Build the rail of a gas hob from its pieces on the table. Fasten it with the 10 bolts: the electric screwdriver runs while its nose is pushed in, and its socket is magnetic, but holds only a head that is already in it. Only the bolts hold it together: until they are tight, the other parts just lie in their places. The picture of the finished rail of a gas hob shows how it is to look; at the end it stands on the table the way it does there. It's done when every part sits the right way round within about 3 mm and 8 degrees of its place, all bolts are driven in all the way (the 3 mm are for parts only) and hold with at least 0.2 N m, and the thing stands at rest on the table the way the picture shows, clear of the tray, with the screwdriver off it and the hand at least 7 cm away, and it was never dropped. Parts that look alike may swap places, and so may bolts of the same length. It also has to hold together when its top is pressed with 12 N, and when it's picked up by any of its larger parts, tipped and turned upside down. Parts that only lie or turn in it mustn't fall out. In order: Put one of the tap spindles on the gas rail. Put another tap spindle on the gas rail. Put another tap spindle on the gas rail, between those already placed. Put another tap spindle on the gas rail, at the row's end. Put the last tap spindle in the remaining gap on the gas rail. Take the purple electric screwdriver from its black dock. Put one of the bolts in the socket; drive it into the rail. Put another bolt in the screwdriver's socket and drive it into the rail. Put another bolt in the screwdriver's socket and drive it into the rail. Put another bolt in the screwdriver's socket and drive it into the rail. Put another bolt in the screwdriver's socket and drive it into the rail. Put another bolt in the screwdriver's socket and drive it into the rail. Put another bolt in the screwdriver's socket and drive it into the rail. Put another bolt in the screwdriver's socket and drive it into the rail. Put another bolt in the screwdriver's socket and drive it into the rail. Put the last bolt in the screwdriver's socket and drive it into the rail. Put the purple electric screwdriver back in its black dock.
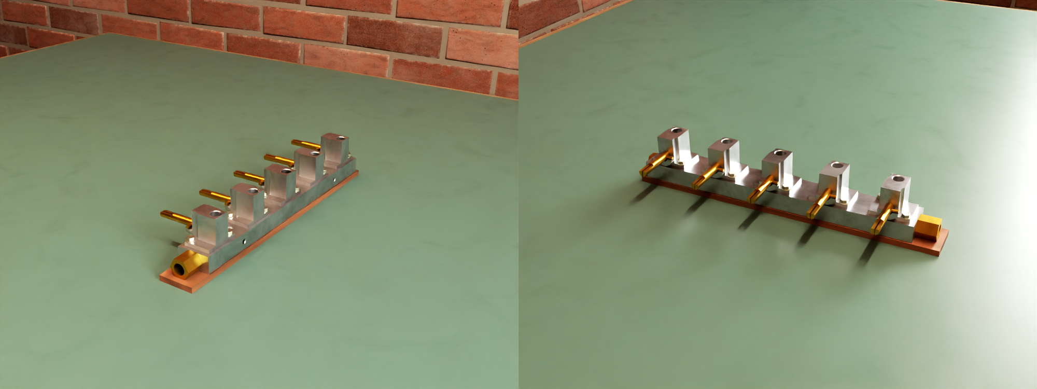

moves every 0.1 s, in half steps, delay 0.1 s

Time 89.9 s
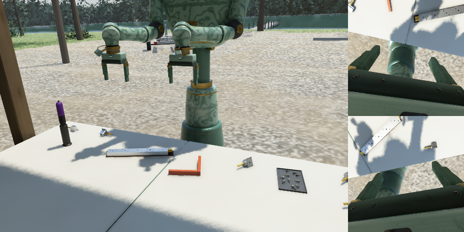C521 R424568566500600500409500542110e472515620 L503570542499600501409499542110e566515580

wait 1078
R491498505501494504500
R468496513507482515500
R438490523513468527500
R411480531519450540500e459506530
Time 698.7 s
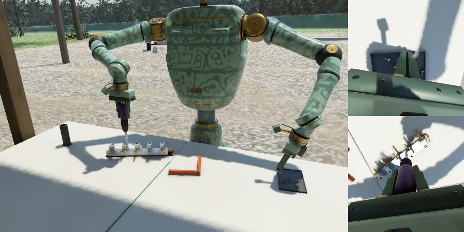C521 R435604530499600498410500543032e401528591 L593641479466593511555510583002e645540513

L432482516482530514500
L432486516481528513500
L432488516479528513500
R499508503 L432490516478528511500
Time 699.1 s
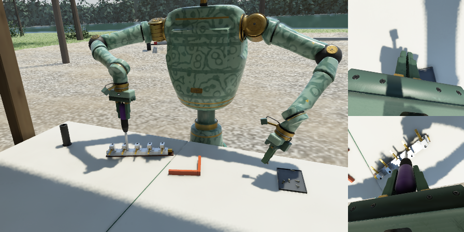C521 R435604530499600498410500543032e401528591 L579637483458591506570527566002e645541513

L432490518478528511500e487514494
L430490519477528512500
L432490516476528510500
R501508502 L430492517476528510500
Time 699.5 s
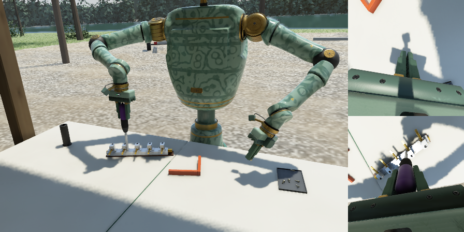C521 R435604531499600498410500543032e401528591 L566635486452588502578541547002e643545512

L430492517476526510500
L432492516475526508500
L430492517475526508500
R501508502 L430494517475526508500
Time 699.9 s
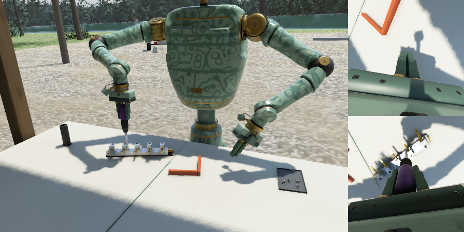C521 R435604530499600498410500543032e401528591 L549634490445584496582555517002e638551512

L430494517473526507500
L432494516473526507500
L432494516473524507500
L432494516472524505500
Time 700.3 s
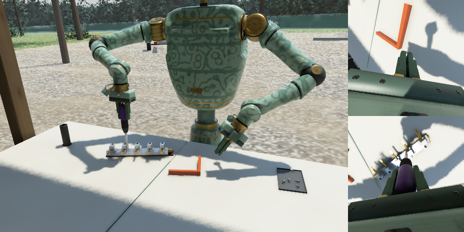C521 R435605530499600498410500543032e401528591 L534633494439579492580560490002e631560512

L432494518472524505500
L432494516472524505500
L430494517470524506500
L432494516470522506500
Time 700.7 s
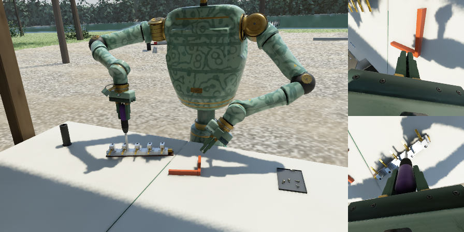C521 R435605530499600498410500543032e401528591 L519632497434574487573558463002e622567513

L432496518470522504500
L432494518470522504500
L432494516470520504500
L432494516470520504500e447530513
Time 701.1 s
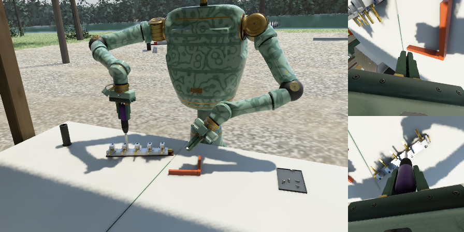C521 R435605530499600498409500542032e401528590 L504631501430569482563548439002e612574514

L432496516467520502500
L434496518467520502500
L434494518467518502500
L434494518469518502500
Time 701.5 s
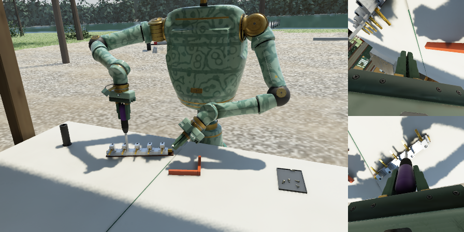C521 R435605530499600498410500543032e401528591 L489630504425562478551532420002e600580517

L434494518468518500500
L440494518470516499500
L448496515473512501500
L459498511479510501500
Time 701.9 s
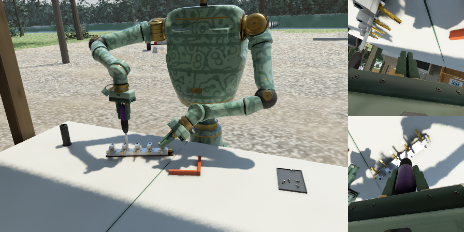C521 R435605530499600498410500543032e401528591 L475629508422556474539512409002e588582519

L472498509485508501500
L482498504492504501500
L488498502494502500500
hold
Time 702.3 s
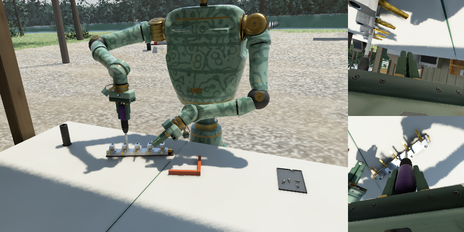C521 R435605530499600498410500543032e401528591 L468629510420553472534501406002e582583520

hold
hold
hold
hold
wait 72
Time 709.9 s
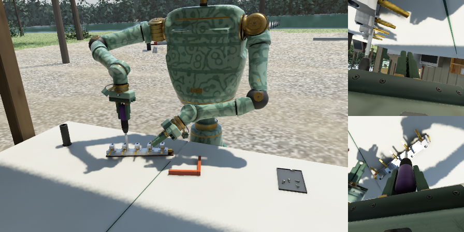C521 R435605530499600498410500543032e401528591 L467628510420552471534500406002e581583520

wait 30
R501498502
R503472501
R504446501
R511434494
R521436487
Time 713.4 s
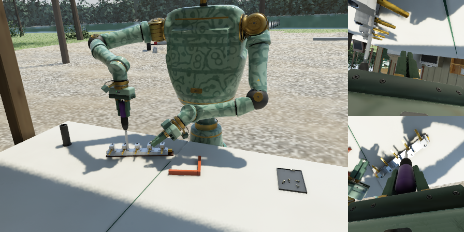C521 R436599530499600498410500543032e400526591 L467629510420552471534500406002e581583520

R539432472502500499500
R556426458
R566428451
R572436449
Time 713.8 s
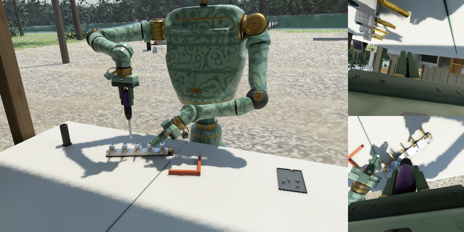C521 R443585525500600499410500543032e402519583 L467629510420552471534500406002e581583520

R575444448
R575458448499500498500
R563488456
R546516468
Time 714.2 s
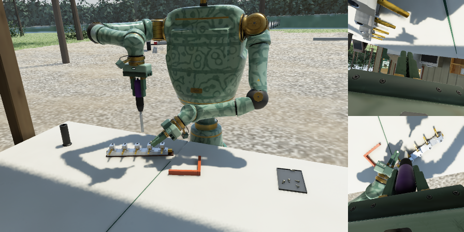C521 R457574515500600499410500543032e410512565 L467629510420552471534500406002e581583520

R524528484
R507526496
R499516503
R499508503
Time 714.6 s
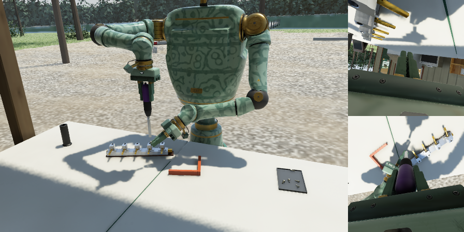C521 R466578509500600499410501543032e414514559 L467629510420552471534500406002e581583520

hold
R500500500502500499500
hold
hold
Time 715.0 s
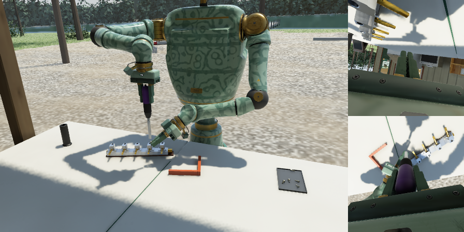C521 R465579509501600499410501543032e414515559 L467628510420552471534500406002e581583520

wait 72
R501498502
R502504506
R502508506
R503510503
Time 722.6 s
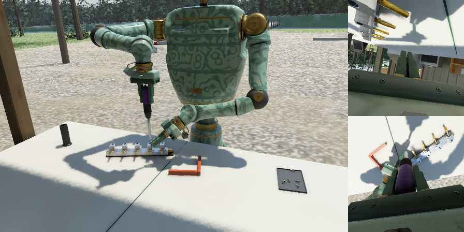C521 R465580509501600499410501543032e414516559 L467629510420552471534500406002e581583520

R503510501
R501508502 L500498500
hold
R501500502
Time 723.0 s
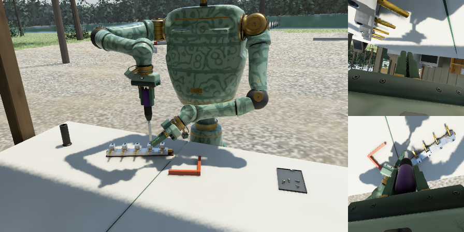C521 R466582510501600500410501543032e414517559 L467629510420552471534500406002e581583520

R501500502
R501500502
R501500502500498500500
R501498502500490500500
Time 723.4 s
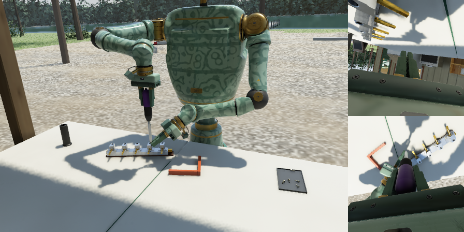C521 R466583510501600499410501543032e414518559 L467628509420552471534500406002e581583520

R500498500500490500500
R500498500500502500500
R502498499500512500500
R502498499500518500500
